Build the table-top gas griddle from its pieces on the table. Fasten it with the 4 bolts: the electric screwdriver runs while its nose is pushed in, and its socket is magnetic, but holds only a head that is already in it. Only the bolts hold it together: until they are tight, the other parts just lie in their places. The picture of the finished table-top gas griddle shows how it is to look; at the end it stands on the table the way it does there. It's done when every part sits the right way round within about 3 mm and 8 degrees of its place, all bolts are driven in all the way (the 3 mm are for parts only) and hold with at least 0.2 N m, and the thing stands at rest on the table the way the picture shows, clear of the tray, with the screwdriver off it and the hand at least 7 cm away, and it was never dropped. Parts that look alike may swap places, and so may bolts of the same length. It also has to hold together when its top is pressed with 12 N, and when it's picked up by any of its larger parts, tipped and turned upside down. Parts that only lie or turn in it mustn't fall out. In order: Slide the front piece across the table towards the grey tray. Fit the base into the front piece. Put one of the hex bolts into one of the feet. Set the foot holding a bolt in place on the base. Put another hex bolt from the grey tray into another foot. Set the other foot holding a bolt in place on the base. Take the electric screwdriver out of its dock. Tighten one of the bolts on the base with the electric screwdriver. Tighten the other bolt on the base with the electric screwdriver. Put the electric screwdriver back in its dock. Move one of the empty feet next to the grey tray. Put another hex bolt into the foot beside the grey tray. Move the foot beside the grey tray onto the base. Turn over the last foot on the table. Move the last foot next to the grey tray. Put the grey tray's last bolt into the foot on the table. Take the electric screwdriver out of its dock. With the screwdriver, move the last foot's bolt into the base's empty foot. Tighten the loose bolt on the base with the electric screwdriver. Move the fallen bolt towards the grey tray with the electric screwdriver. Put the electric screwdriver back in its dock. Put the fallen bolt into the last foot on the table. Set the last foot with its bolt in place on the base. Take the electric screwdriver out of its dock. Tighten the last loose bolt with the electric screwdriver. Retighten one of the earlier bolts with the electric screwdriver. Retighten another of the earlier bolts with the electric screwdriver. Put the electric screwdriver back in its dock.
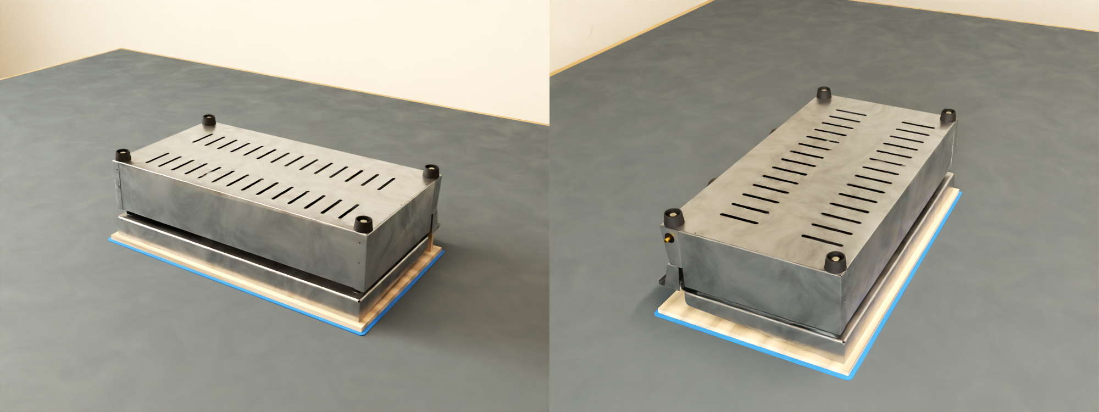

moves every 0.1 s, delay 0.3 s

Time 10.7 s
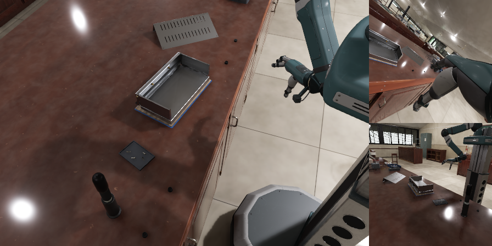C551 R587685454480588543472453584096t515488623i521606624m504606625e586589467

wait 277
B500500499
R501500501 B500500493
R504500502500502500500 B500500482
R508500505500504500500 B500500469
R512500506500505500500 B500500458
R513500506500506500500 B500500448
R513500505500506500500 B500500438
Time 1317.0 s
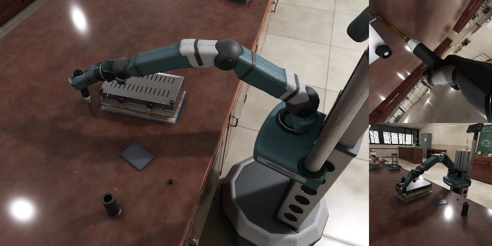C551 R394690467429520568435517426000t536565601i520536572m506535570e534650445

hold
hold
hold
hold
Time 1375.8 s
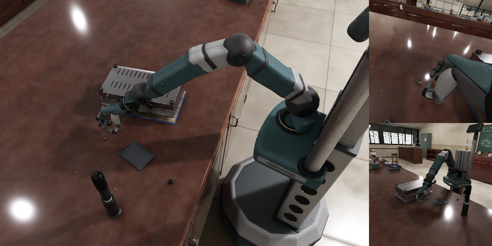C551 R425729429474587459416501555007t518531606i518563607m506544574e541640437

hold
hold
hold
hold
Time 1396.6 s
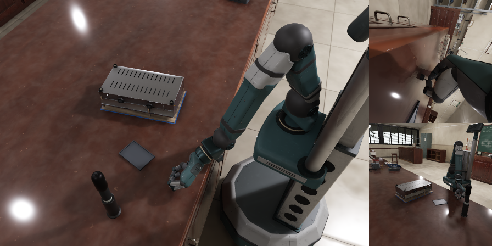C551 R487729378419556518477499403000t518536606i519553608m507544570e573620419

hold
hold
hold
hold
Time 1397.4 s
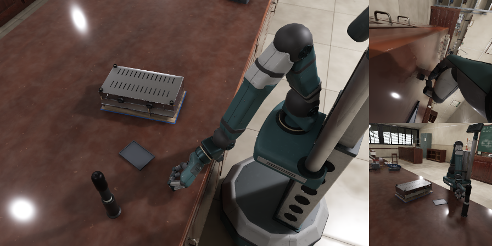C551 R487729378419556518477499403000t518536606i519553608m507544570e573620419

hold
hold
hold
hold
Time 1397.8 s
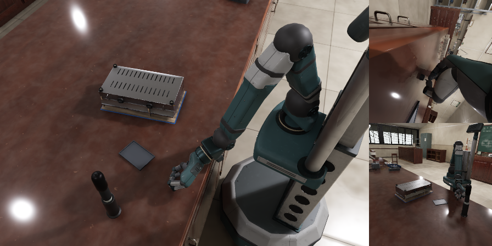C551 R487729378419556518477499403000t518536606i519553608m507544570e573620419

hold
hold
hold
hold
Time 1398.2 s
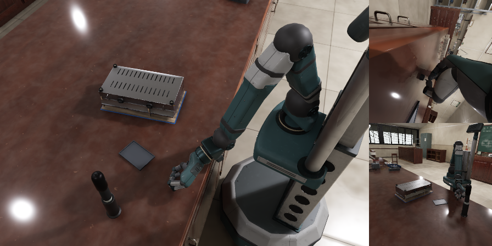C551 R487729378419556518477499403000t518536606i519553608m507544570e573620419

hold
hold
hold
hold
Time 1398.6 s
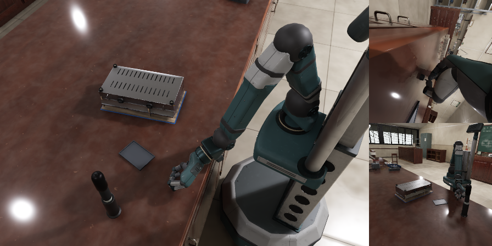C551 R487729378419556518477499403000t518536606i519553608m507544570e573620419

hold
hold
hold
hold
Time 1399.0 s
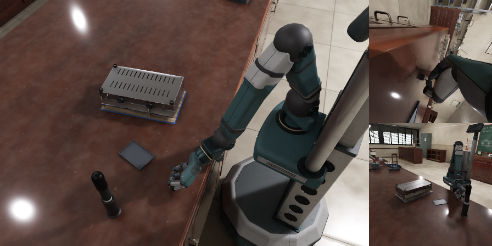C551 R487729378419556518477499403000t518536606i519553608m507544570e573620419

hold
hold
hold
hold
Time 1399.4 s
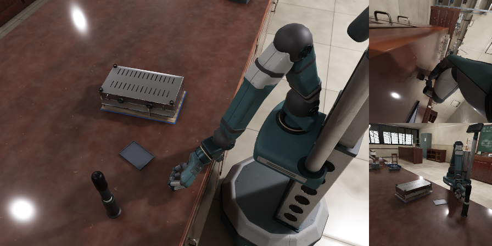C551 R487729378419556518477499403000t518536606i519553608m507544570e573620419

hold
hold
hold
hold
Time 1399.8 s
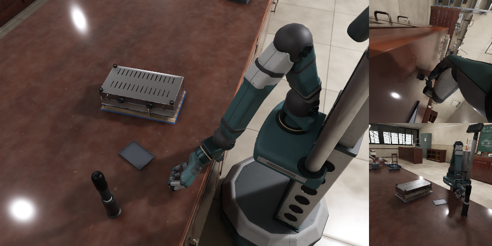C551 R487729378419556518477499403000t518536606i519553608m507544570e573620419

hold
hold
hold
hold
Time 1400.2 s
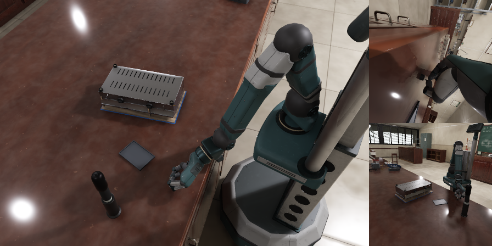C551 R487729378419556518477499403000t518536606i519553608m507544570e573620419

hold
hold
hold
hold
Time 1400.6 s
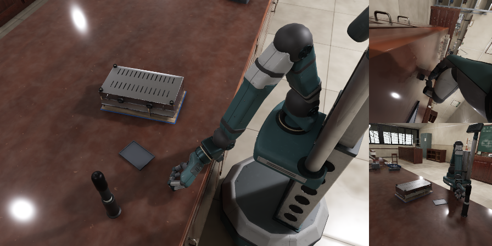C551 R487729378419556518477499403000t518536606i519553608m507544570e573620419

hold
hold
hold
hold
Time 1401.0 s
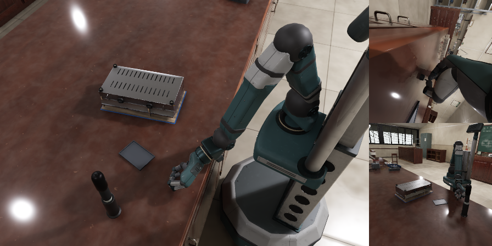C551 R487729378419556518477499403000t518536606i519553608m507544570e573620419

hold
hold
hold
hold
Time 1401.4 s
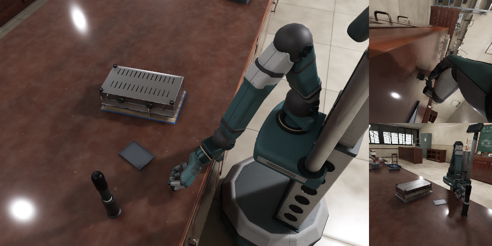C551 R487729378419556518477499403000t518536606i519553608m507544570e573620419

hold
hold
hold
hold
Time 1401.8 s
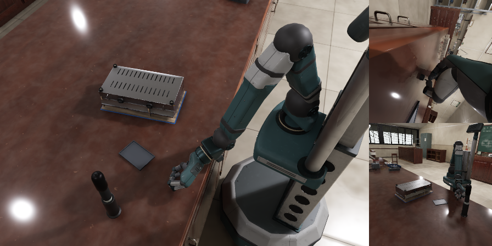C551 R487729378419556518477499403000t518536606i519553608m507544570e573620419

hold
hold
hold
hold
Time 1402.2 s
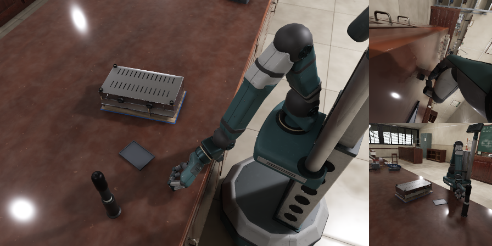C551 R487729378419556518477499403000t518536606i519553608m507544570e573620419

hold
hold
hold
hold
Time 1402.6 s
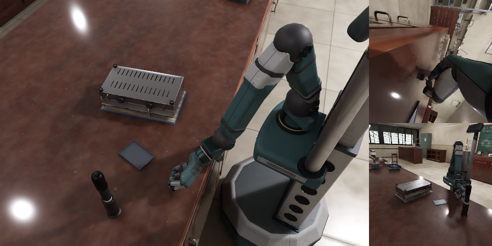C551 R487729378419556518477499403000t518536606i519553608m507544570e573620419

hold
Ri500499500
hold
hold
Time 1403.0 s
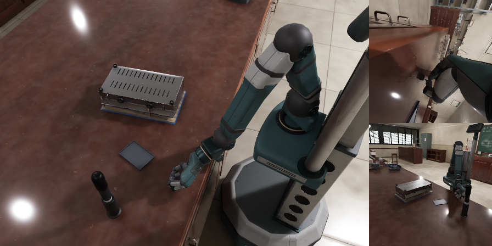C551 R487729378419556518477499403000t518536606i519553608m507544570e573620419

hold
hold
hold
hold
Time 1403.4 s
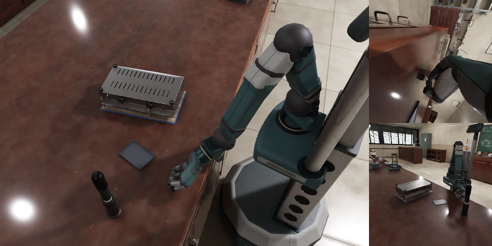C551 R487729378419556518477499403000t518536606i519553608m507544570e573620419

hold
hold
hold
hold
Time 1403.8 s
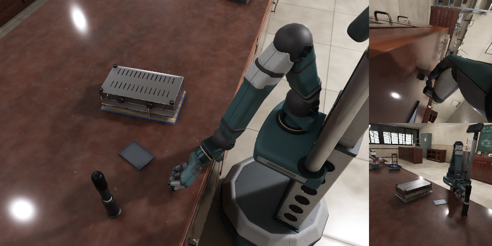C551 R487729378419556518477499403000t518536606i519553608m507544570e573620419

hold
hold
hold
Ri500498499
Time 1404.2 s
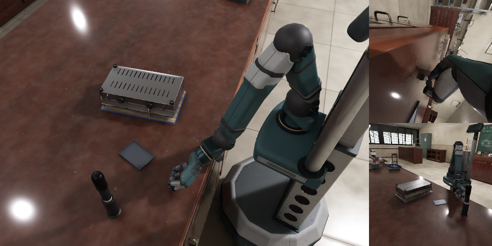C551 R487729378419556518477499403000t518536606i519553608m507544570e573620419

hold
hold
hold
hold
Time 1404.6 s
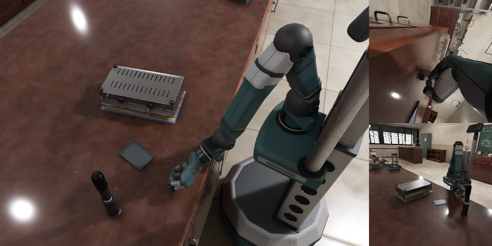C551 R487729378419556518477499403000t518536606i519553608m507544570e573620419

hold
hold
Rt500501500
R500500499
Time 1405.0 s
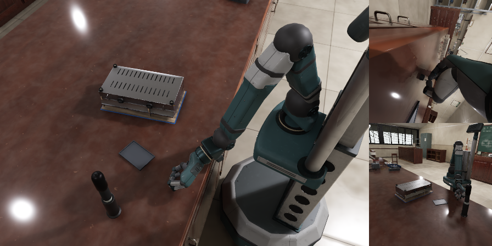C551 R487729378419556518477499403000t518536606i519553608m507544570e573620419

R500500498
hold
hold
hold
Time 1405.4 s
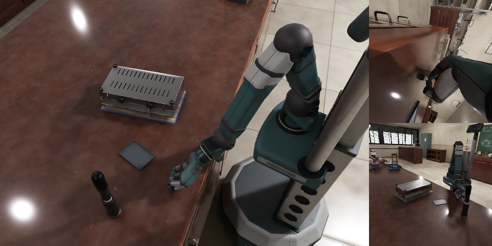C551 R486729377419556518478499403000t518536607i519553608m507544570e573620419

hold
hold
hold
hold
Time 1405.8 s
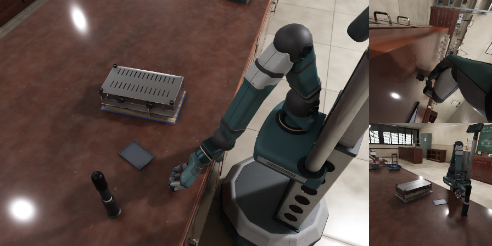C551 R486729377419556518478499403000t518536607i519553608m507544570e573621419

hold
hold
hold
hold
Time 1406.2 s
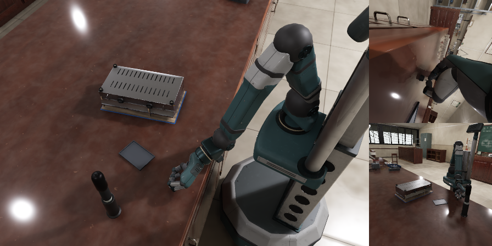C551 R486729377419556518478499403000t518536607i519553608m507544570e573621419

hold
hold
hold
hold
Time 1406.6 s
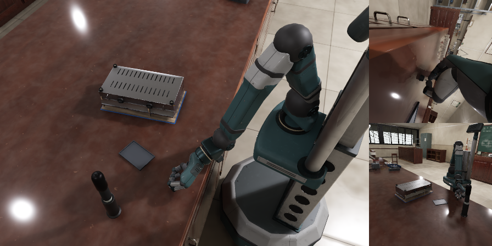C551 R486729377419556518478499403000t518536607i519553608m507544570e573621419

hold
hold
R501499500
hold
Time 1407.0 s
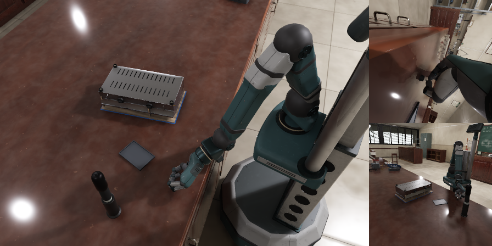C551 R486729377419556518478499403000t518536607i519553608m507544570e573621419

hold
hold
hold
hold
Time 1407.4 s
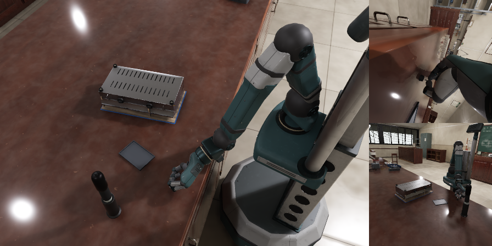C551 R487728377419556518478499402000t518536607i519553608m507544570e573620419

hold
hold
hold
hold
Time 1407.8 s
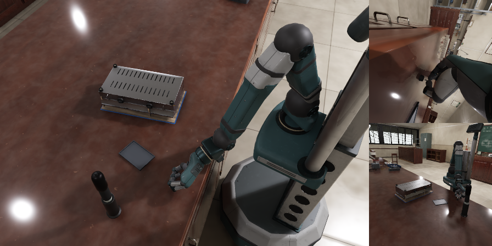C551 R487728377419556518478499403000t518536607i519553608m507544570e573620419

hold
hold
hold
hold
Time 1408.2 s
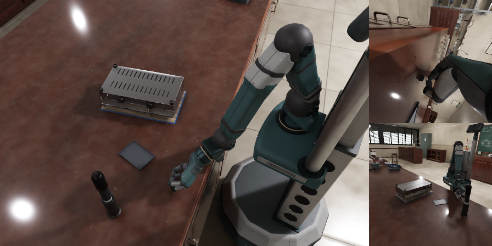C551 R487728377419556518478499403000t518536607i519553608m507544570e573620419

hold
hold
hold
hold
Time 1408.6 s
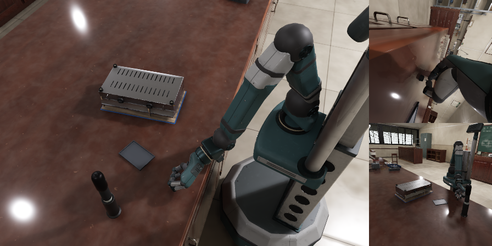C551 R487728377419556518478499403000t518536607i519553608m507544570e573620419

hold
hold
hold
hold
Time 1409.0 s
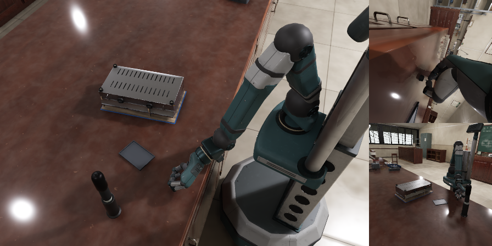C551 R487728377419556518478499403000t518536607i519553608m507544570e573620419

hold
hold
hold
hold
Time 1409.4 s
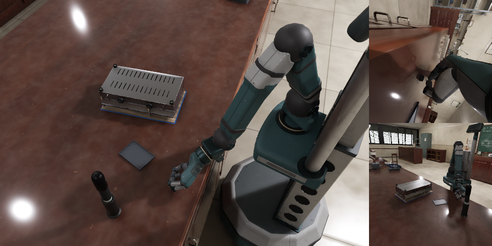C551 R487728377419556518478499403000t518536607i519553608m507544570e573620419

hold
hold
hold
hold
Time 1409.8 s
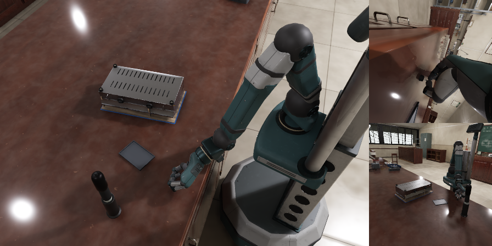C551 R487728377419556518478499403000t518536607i519553608m507544570e573620419

hold
hold
hold
hold
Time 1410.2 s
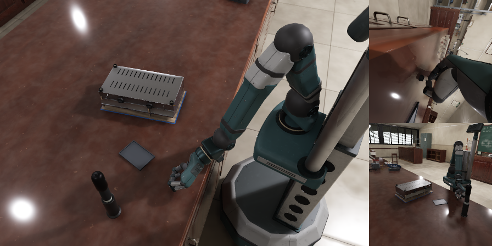C551 R487728377419556518478499403000t518536607i519553608m507544570e573620419

hold
hold
hold
hold
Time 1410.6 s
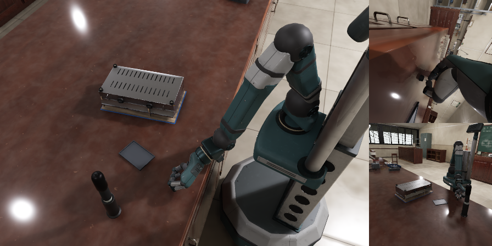C551 R487728377419556518478499403000t518536607i519553608m507544570e573620419

hold
R500500499
hold
hold
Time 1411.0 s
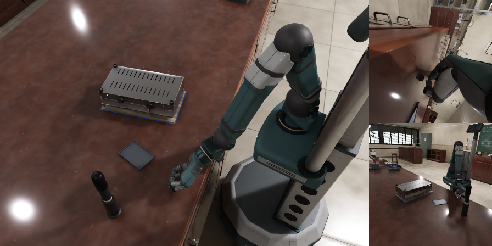C551 R487728377419556518478499403000t518536607i519553608m507544570e573620419

hold
hold
hold
hold
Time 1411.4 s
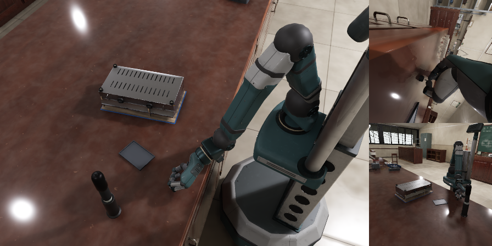C551 R487728377419556518478499402000t518536607i519553608m507544570e573620419

hold
hold
hold
hold
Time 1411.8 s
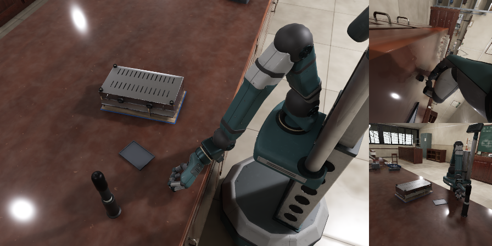C551 R487728377419556518478499402000t518536607i519553608m507544570e573620419

hold
hold
hold
hold
